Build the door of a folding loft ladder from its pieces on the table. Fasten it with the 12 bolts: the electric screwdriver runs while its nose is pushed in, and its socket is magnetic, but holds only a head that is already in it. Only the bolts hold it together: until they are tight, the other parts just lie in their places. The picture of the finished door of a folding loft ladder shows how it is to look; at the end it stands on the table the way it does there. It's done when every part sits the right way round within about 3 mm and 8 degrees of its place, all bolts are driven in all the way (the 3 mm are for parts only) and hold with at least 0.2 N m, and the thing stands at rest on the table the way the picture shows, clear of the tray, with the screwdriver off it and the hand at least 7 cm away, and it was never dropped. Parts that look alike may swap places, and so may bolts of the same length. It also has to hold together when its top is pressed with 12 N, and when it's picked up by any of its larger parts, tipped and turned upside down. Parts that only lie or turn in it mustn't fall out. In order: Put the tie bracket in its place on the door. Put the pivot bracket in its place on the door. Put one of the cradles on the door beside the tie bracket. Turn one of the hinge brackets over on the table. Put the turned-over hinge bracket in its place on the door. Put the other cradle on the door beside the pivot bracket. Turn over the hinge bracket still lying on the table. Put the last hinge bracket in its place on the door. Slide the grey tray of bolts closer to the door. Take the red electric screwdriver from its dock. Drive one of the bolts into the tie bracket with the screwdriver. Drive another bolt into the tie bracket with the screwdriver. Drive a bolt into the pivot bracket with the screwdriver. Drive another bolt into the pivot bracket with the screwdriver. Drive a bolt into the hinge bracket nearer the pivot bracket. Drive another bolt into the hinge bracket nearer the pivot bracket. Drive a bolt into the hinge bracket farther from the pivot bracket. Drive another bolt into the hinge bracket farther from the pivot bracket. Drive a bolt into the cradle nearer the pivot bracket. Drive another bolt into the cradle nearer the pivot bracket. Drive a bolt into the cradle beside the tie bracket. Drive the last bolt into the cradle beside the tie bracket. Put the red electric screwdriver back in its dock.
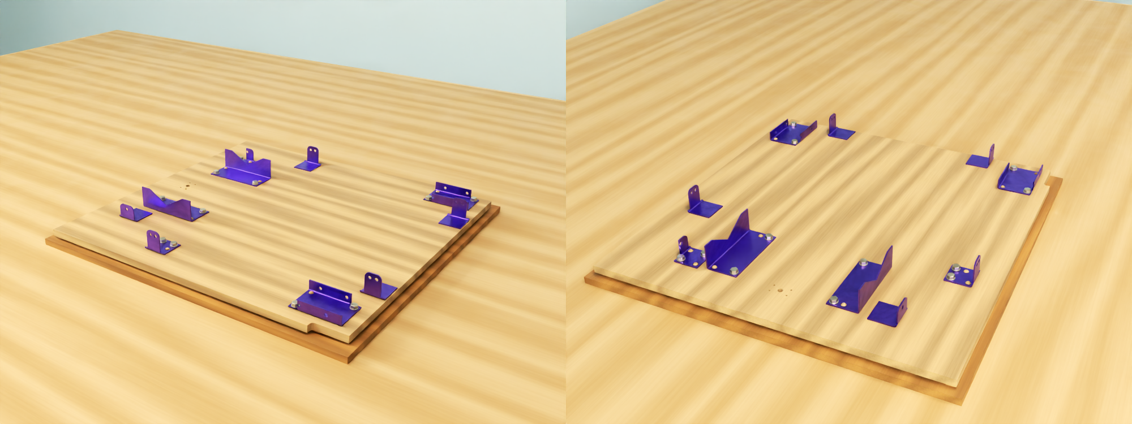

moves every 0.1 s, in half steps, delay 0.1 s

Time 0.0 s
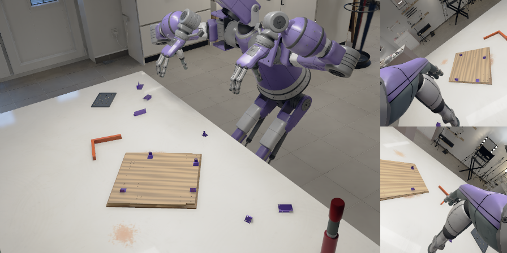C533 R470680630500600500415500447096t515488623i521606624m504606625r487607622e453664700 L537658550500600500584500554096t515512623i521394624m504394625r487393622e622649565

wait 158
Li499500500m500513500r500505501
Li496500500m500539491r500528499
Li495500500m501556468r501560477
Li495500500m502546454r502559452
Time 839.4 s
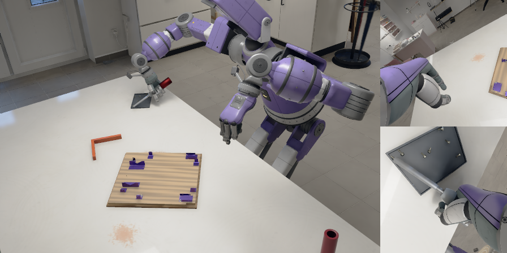C533 R449739675551561439507568573000t535564602i520540565m505539565r490537558e485658712 L519669486500600500567500574005t515468624i515438625m507456574r490459566e606648494

R523470511
R527474510
R523470509m500508494
R513480505
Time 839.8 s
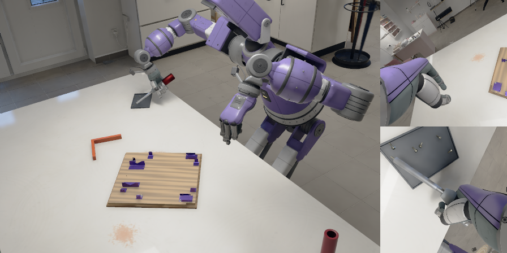C533 R453734676552561440507567574000t535564602i520540565m505539565r490537558e489654715 L519669486500600500567500574005t515468624i515438625m507456574r490459566e606648494

hold
Ri501506493
hold
hold
Rr499507495
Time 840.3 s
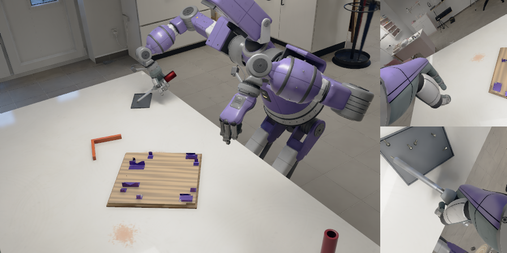C533 R455732677552561440507567574000t535564602i520540565m505539565r490537558e491652715 L519669486500600500567500574005t515468624i515438625m507456574r490459566e606648494

hold
hold
Rm501508495
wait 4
Rm499508495
R500498502500500502500
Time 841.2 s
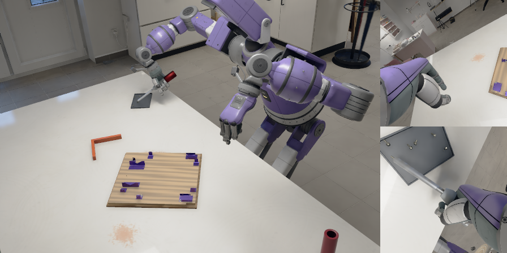C533 R455732677552560440507567574000t535564602i520540565m506539565r490537558e490652715 L519669486500600500567500574005t515468624i515438625m507456574r490459566e606648494

hold
Rm500508494
hold
hold
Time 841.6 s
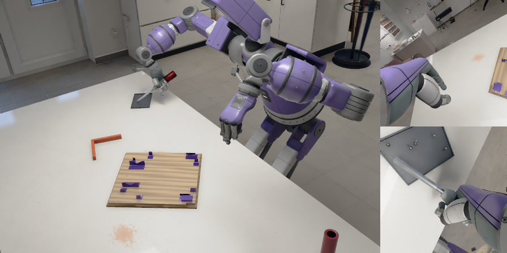C533 R455732677552561440506568573000t535564602i520540565m505539565r490537558e491651715 L519669486500600500567500574005t515468624i515438625m507456574r490459566e606648494

hold
hold
hold
hold
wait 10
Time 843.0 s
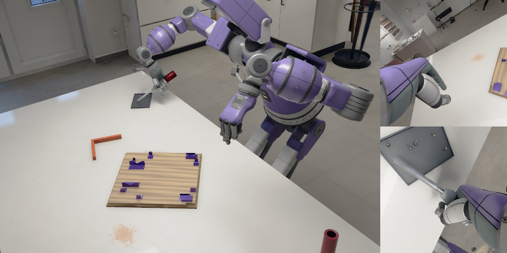C533 R455732677552561440506568573000t535564602i520540565m505539565r490537558e491651715 L519669486500600500567500574005t515468624i515438625m507456574r490459566e606648494

hold
hold
Ri500506493
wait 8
Ri501506493
R502496491502502500500
R504490481
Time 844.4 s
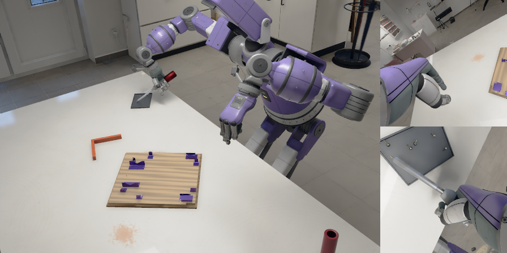C533 R455732677552561440506568573000t535564602i520540565m505539565r490537558e491651715 L519669486500600500567500574005t515468624i515438625m507456574r490459566e606648494

R508482463503506495500
R512476446503510493500
R517470424504514489500
R524466408503516487500
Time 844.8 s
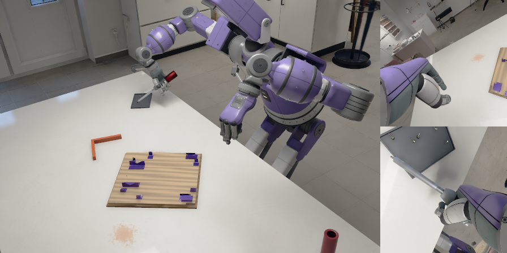C533 R457729670551560438512566574000t535564602i520540565m505539565r490537558e490652715 L519669486500600500567500574005t515468624i515438625m507456574r490459566e606648494

R526462400503518487500m500508495
R524464400503520487500
R521470397503520485500
R518476393502520483500
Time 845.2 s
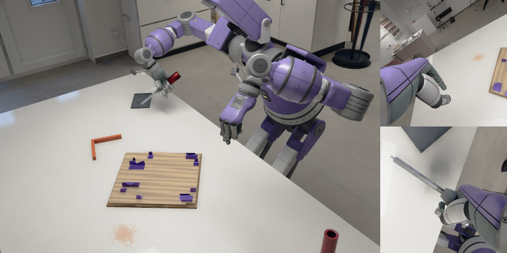C533 R462722650547557433527563573000t535564602i520540565m506539565r490537558e485657712 L519669486500600500567500574005t515468624i515438625m507456574r490459566e606648494

R518476391500520484500
R516476394501520485500
R514474394501520485500e458546450
R514472394498520484500
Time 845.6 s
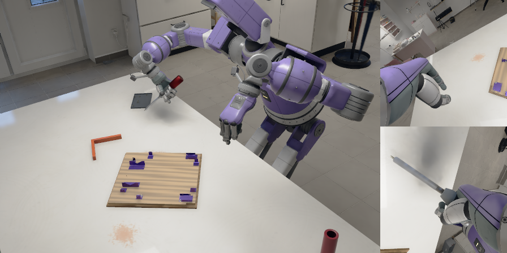C533 R465716627543552427544558568000t535564602i520540565m506539565r490537558e477669705 L519669486500600500567500574005t515468624i515438625m507456574r490459566e606648494

R513472396498522484500
R512476394498522484500
R512478393498522484500
R510480393496524484500
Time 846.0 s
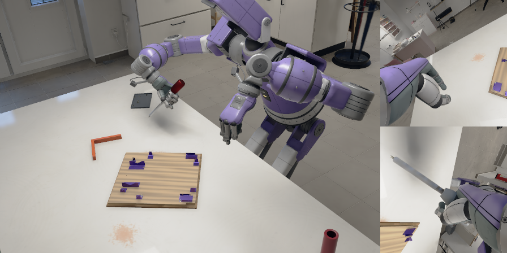C533 R468711605538547420560553560000t535564602i520540565m506539565r490537558e468678692 L519669486500600500567500574005t515468624i515438625m507456574r490459566e606647494

R512480394496524484500
R513482398496522484500e476522440
R511482399494524485500
R509482395494526485500
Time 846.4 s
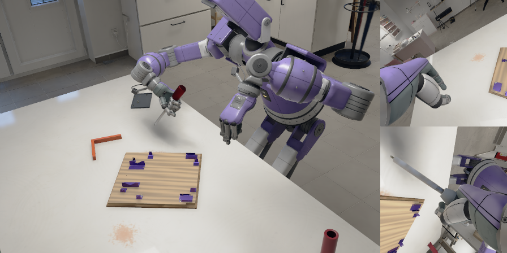C533 R471707582530541414575546548000t535564602i520540565m506539565r490537558e463685678 L519669486500600500567500574005t515468624i515438625m507456574r490459566e606648494

R508482393492526483500
R508484391492526483500
R507484390490526484500m500508494
R507484390490526484500
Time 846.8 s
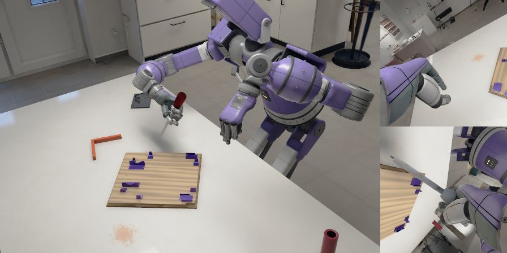C533 R472703559519534408587537531000t535564602i520540565m506539565r490537558e460690664 L519669486500600500567500574005t515468624i515438625m507456574r490459566e606648494

R509486389490528484500
R508488393489528486500
R511492395486530485500
R512494394486530485500
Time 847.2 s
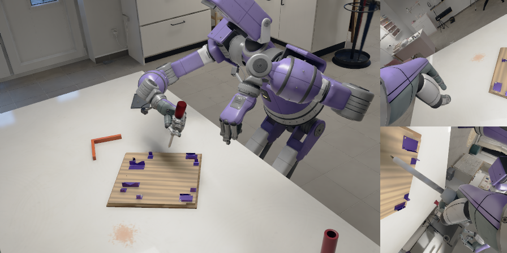C533 R474699536505525403595528512000t535564602i520540565m506539565r490537558e460694648 L519669486500600500567500574005t515468624i515438625m507456574r490459566e606648494

R512500394484532485500
R512502391482532486500
R514510394482532486500
R515514406485530487500
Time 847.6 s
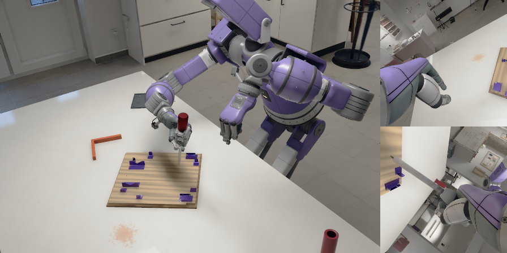C533 R476698513486515402598516489000t535564602i520540565m506539565r490537558e464699633 L519669486500600500567500574005t515468624i515438625m507456574r490459566e606648494

R513522421486528491500
R510526436488522493500m499508495
R506528455491516496500
R500528475496510499500
